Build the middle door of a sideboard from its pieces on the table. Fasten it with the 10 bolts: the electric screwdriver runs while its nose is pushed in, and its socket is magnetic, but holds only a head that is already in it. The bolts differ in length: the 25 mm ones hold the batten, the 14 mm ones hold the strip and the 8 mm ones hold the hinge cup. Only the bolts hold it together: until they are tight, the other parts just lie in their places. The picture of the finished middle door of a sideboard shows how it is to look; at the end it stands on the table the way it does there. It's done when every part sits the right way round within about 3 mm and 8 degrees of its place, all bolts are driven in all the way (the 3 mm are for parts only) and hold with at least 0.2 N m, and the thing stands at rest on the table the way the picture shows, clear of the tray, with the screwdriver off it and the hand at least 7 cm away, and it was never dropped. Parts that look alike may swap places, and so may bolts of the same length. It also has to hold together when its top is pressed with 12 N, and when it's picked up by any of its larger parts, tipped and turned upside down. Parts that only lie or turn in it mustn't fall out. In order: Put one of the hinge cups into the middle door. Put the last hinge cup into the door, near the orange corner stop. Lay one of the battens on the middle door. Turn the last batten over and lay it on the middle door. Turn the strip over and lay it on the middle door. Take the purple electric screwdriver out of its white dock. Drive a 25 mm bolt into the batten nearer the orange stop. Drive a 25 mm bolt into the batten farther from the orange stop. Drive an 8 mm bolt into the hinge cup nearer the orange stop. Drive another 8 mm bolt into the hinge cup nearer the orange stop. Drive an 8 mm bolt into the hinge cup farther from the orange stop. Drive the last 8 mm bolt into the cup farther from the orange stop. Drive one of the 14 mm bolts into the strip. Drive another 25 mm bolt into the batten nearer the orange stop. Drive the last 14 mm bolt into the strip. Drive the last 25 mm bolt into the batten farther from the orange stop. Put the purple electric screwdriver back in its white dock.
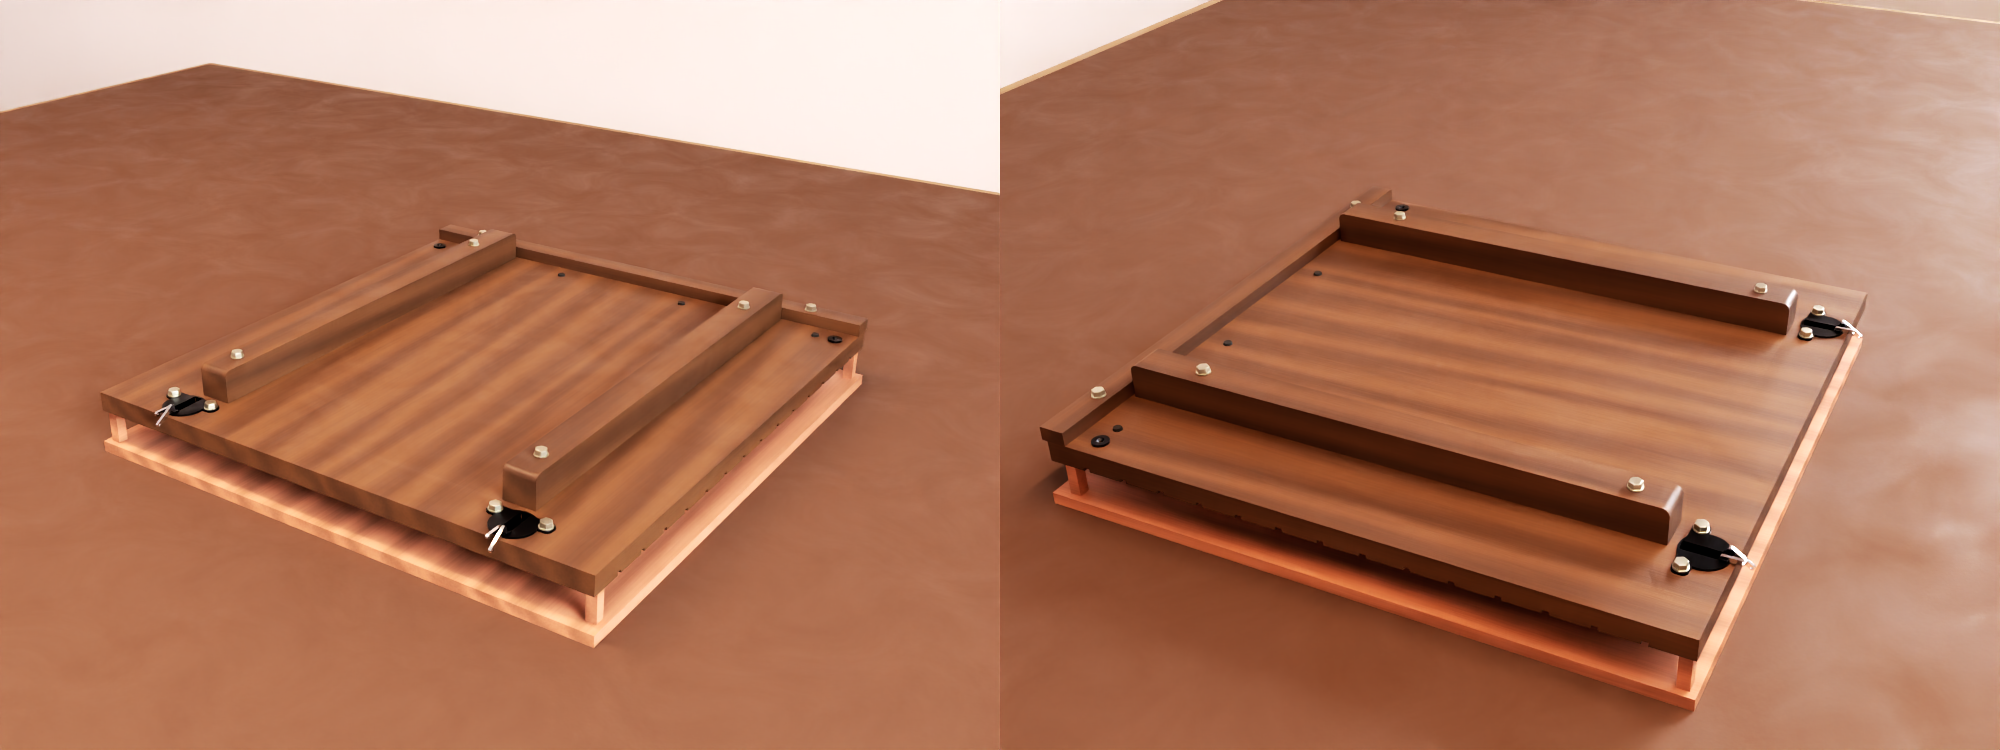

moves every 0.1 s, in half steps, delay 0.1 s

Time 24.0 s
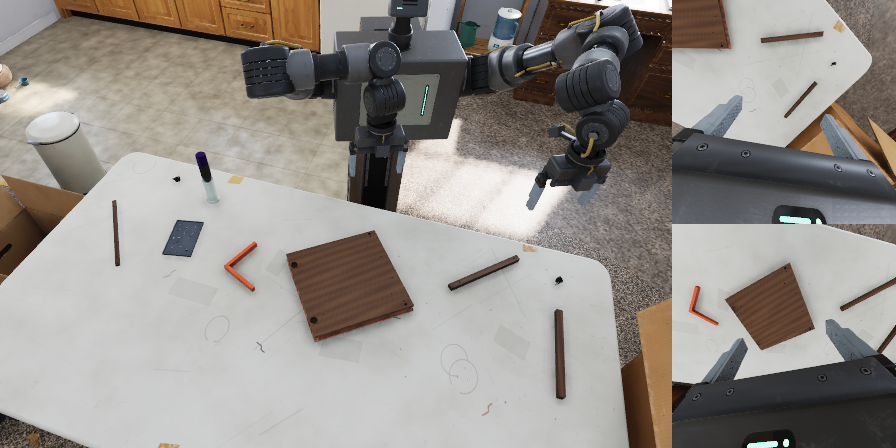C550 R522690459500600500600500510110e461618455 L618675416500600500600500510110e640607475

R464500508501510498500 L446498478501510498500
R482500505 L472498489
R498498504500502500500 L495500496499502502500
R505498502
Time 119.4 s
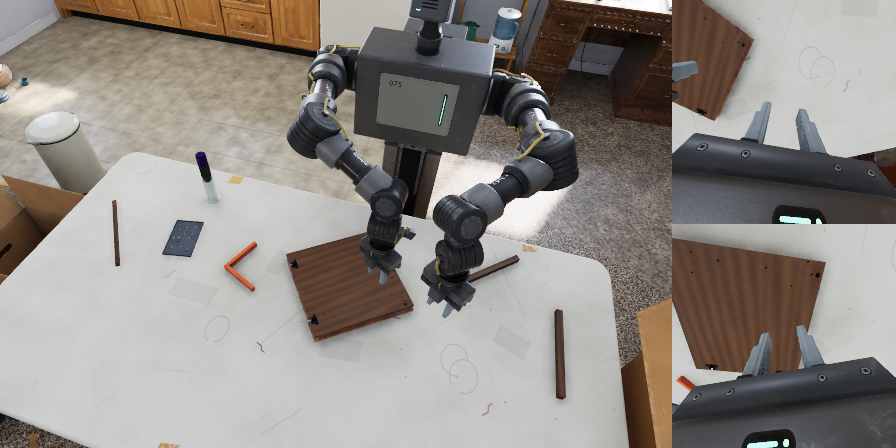C550 R526753421500600500563500422036e485654456 L558728382500600500564500423036e605644419

hold
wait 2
L502498501
hold
L500500500
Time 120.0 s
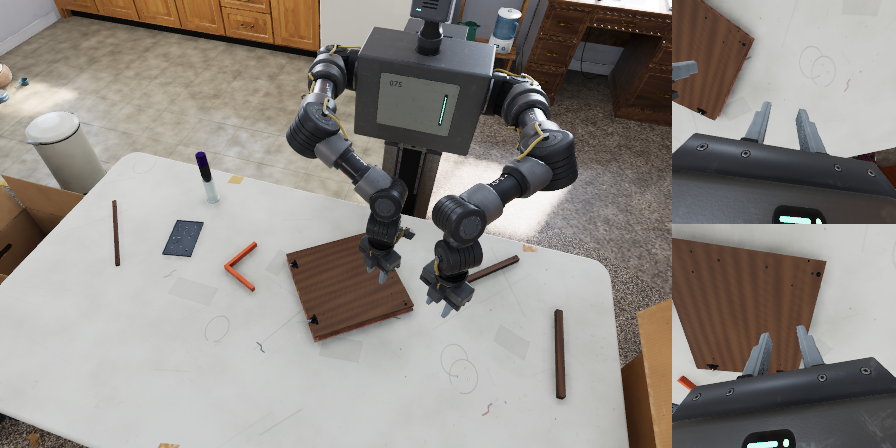C550 R526753422500600500563500422036e484654457 L558728382500600500564500423036e604644419

hold
hold
hold
hold
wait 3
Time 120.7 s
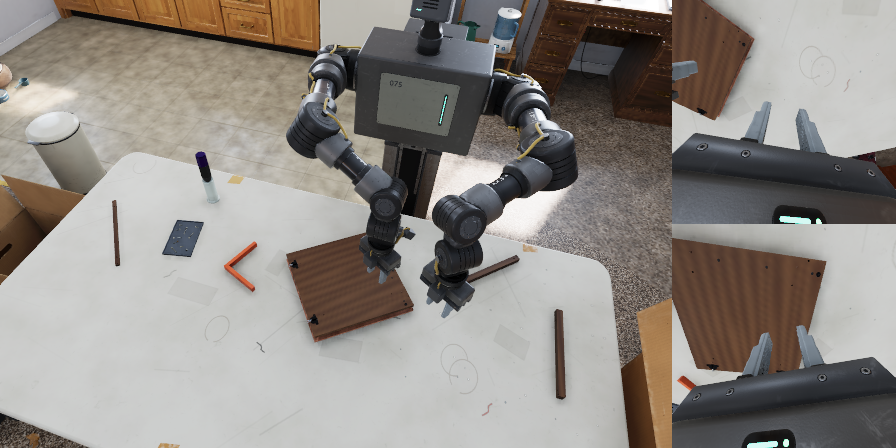C550 R526753422500600500563500422036e484654457 L558728382500600500564500423036e604644419

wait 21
L500500500500500500478
L506500501500510500500
L519498502500524500500e514484502
L538496504499546497500
L555494505500568496500
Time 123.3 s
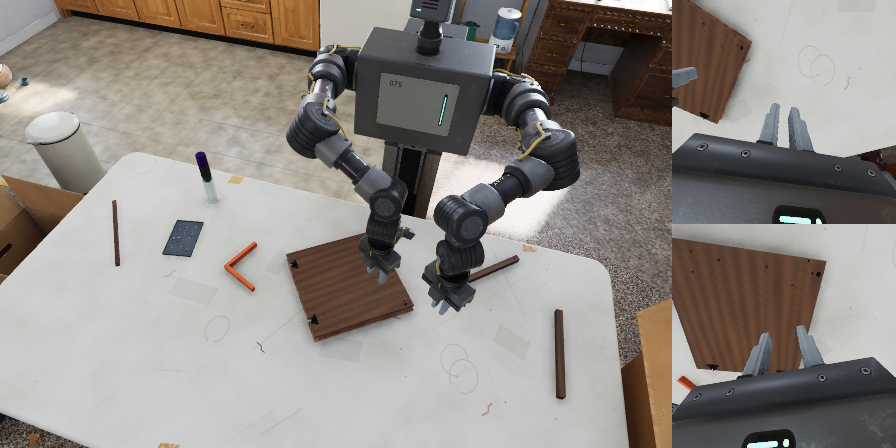C550 R526753421500600500563500422036e484655457 L559728382500600500557500418014e606643419

L569494507500588496500
L580496508502602495500
L584504508502608495500
L584512508502610495500e565488501
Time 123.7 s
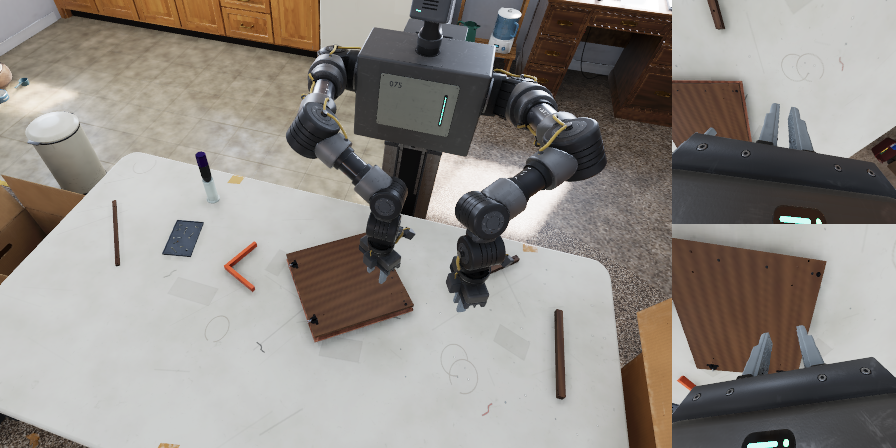C550 R526753422500600500563500422036e484655457 L573727383503600499501499400014e617637420

L584518510503610493500
L582522509506608492500e562512500
L578528507506608492500e562522500
L576534506508608493500e559524501
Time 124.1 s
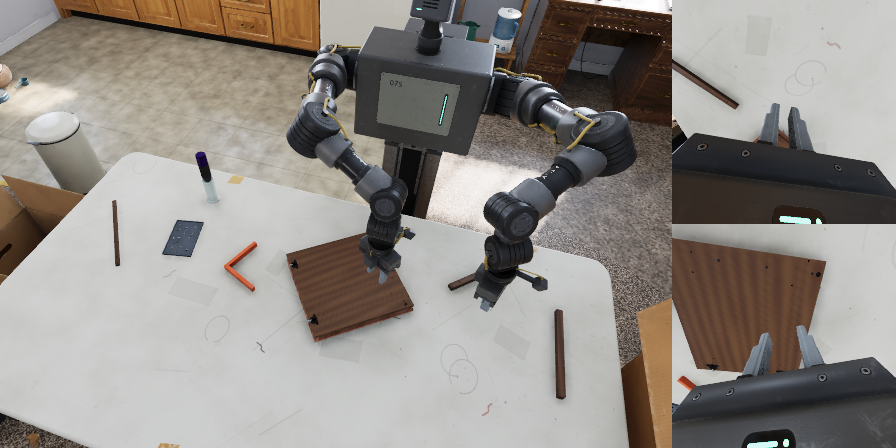C550 R526753422500600500563500422036e484655457 L590730385507600498430504429014e630636421

L577542509509614491500e557530500
L579550510511620490500
L575552508511618490500e552536502
L574552507513616491500e551540504
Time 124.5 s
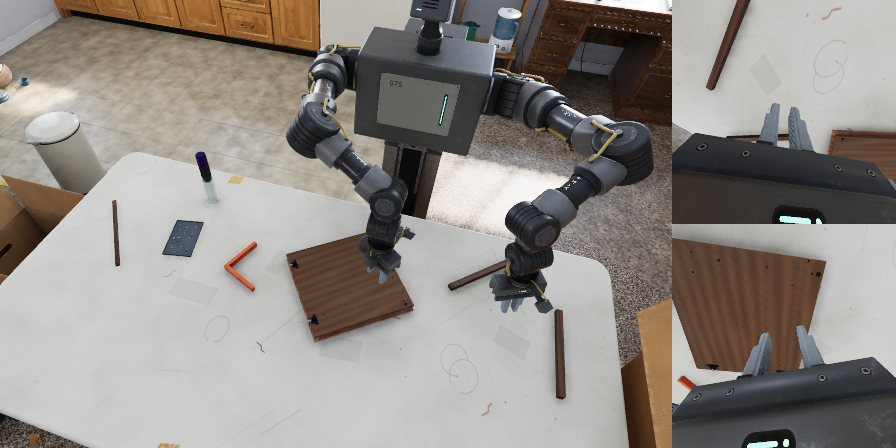C550 R526753422500600500563500422036e484654457 L607739387512599497401512503014e642642421

L569556507513614491500e548542505
L566558506513612491500e542546504
L563560507516612490500e540550505
L561562506518612489500e541556506
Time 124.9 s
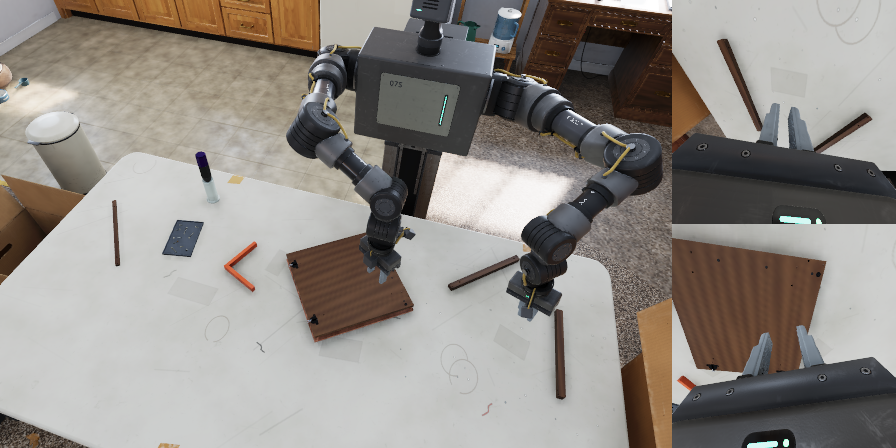C550 R526753421500600500563500422036e484654457 L621751388516599496436513576014e652650422

L557558506516604490500e538554509
L550552505515592491500
L539540507512570492500e524536509
L523522502509548495500
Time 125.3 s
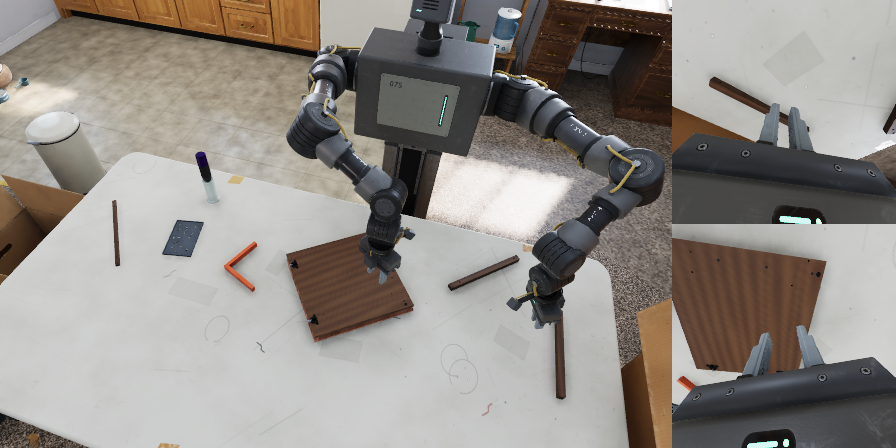C550 R526753422500600500563500422036e484655457 L633763390519598495506504600014e660661423

L513512501503524497500
hold
hold
hold
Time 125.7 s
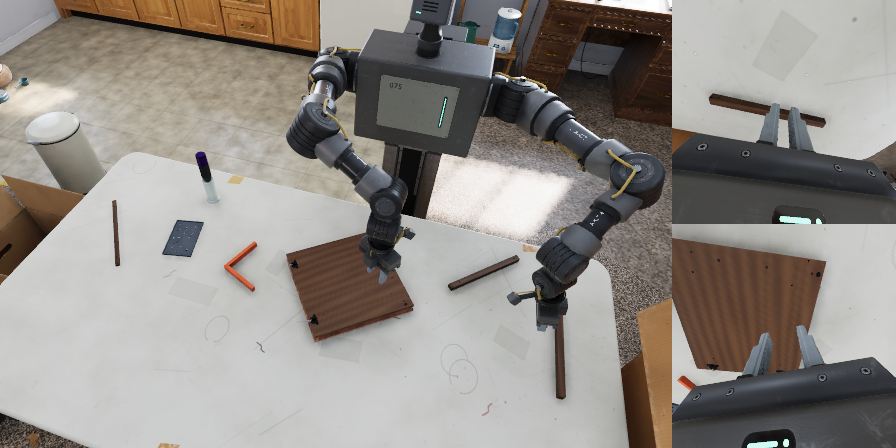C550 R526753422500600500563500422036e484655457 L637766390520598494528500596014e662664424

hold
hold
hold
hold
hold
L500500500
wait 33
L501500498500496500518
L504504495499488502500
L509508489496474505500
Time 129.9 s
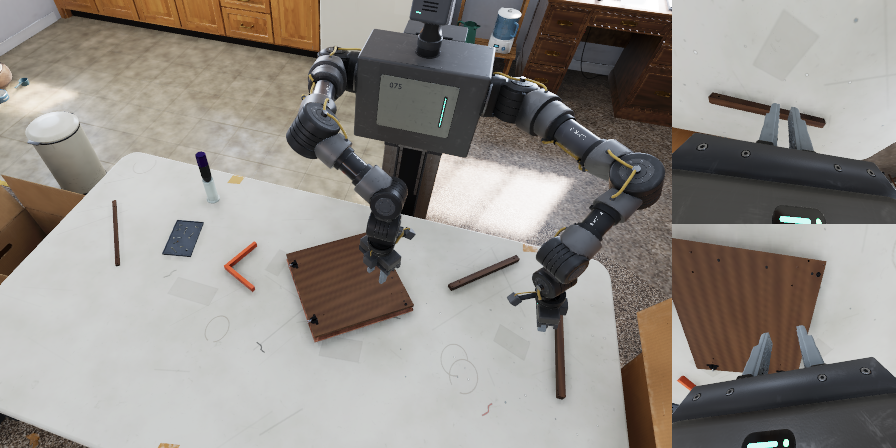C550 R526753422500600500563500422036e484655457 L637767390520598495526500597019e662664424

L516514479493452510500
L524520471492432514500
L532526464492416514500
L532528460492408514500
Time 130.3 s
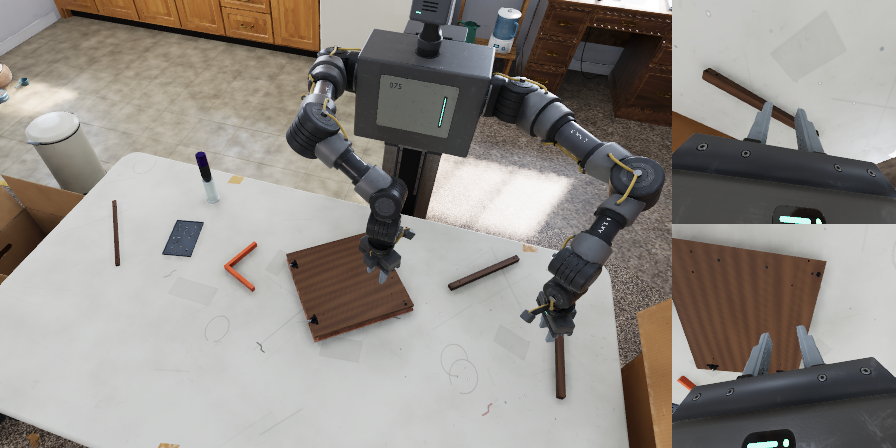C550 R526753422500600500563500422036e484655457 L641770385515599497487505599032e664668425

L530526459492406514500
L528526462493410515500
L530528463496410514500
L528530467498418510500
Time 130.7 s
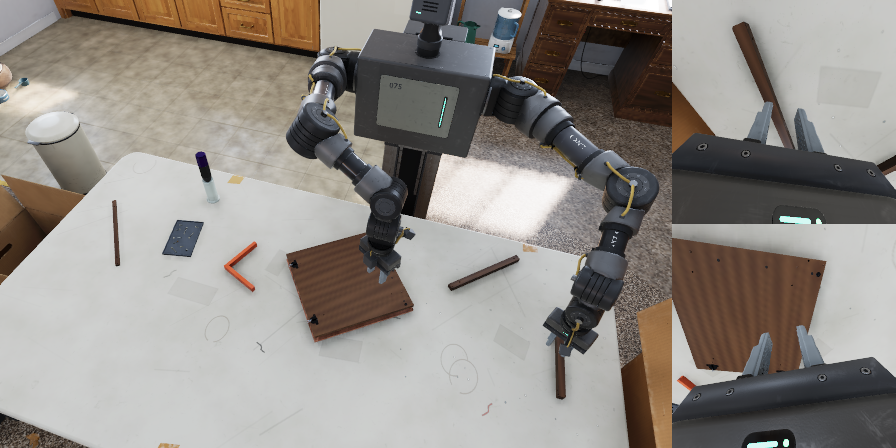C550 R526753421500600500563500422036e484655457 L647776376506600500427505569032e665675425

L521528472498436508500
L513524482499456506500
L507518490498476504500
L502510495499490502500
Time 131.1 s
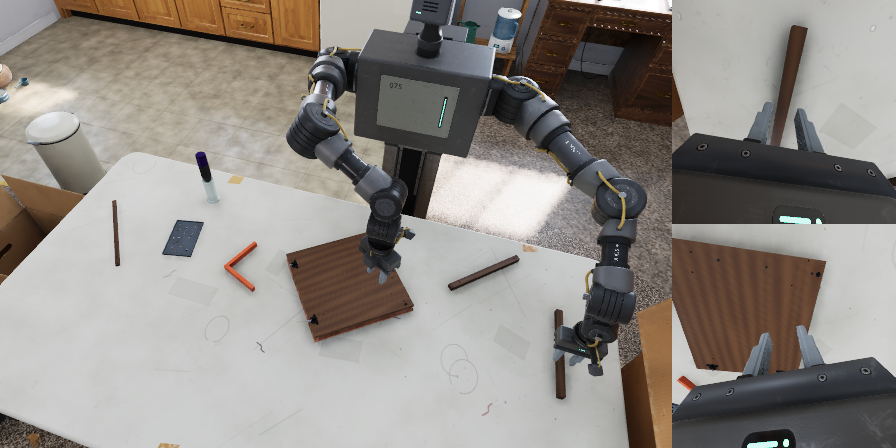C550 R526753421500600500563500422036e484655457 L651782371500600501405500532032e661683425

L501504498
hold
hold
hold
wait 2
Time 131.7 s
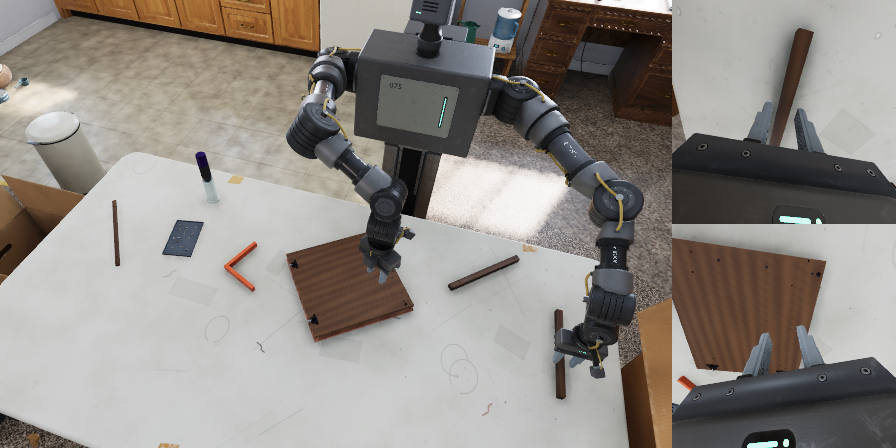C550 R526753422500600500563500422036e484655457 L652783371500600500405500530032e660684424

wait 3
L500500500
L500504500
L497508501
L497510501
L500510500
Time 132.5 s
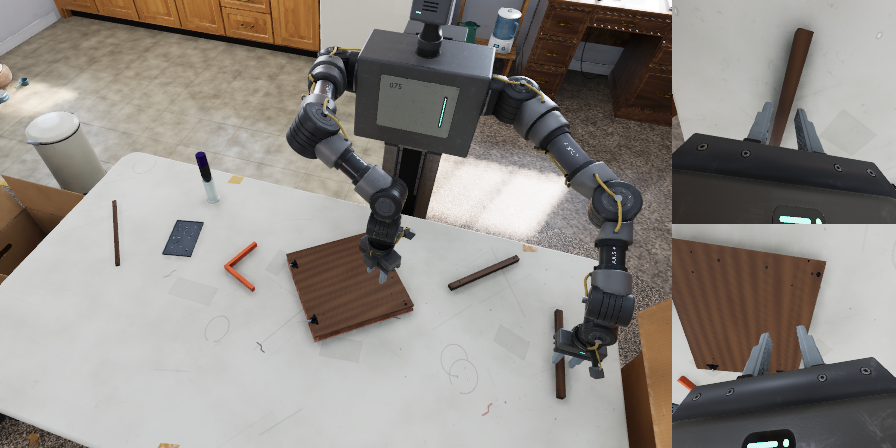C550 R526753422500600500563500422036e484655457 L651784371500600500405500530032e660685424

L502510501
L500512500
L498512499
L498510499
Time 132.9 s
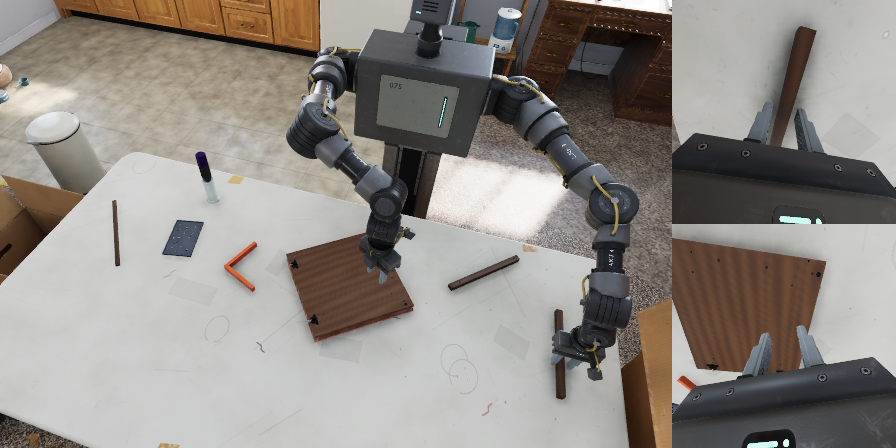C550 R526753422500600500563500422036e484655457 L651786371500600501405499530032e659686424

L500508500
L499508502
L499508502
L500508500
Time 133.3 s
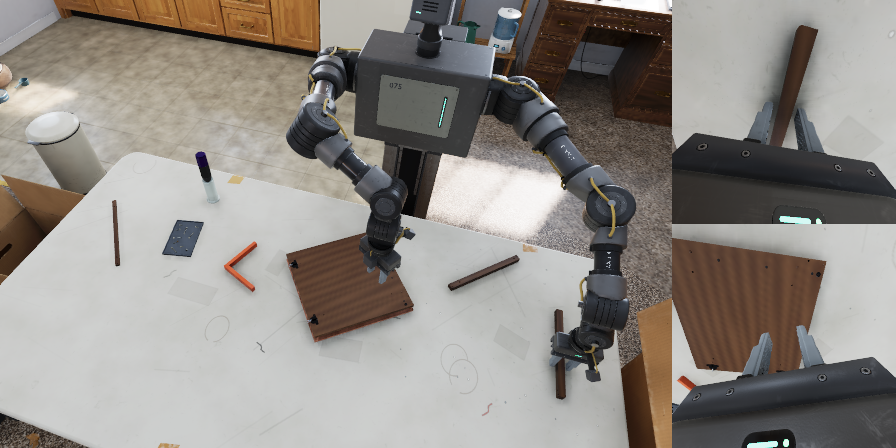C550 R526753422500600500563500422036e484655457 L651788371500600500405500530032e658688424

L500506500
L500504500
L500500500
hold
hold
